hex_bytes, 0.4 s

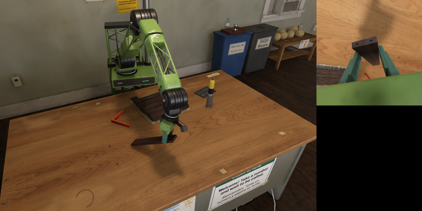R 37 736 803, -11 99 7, -49 1 -87, 47. Base. Camera 876, 0 56 83, 100 1 0

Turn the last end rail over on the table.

914810BA28003D6813A44800800800
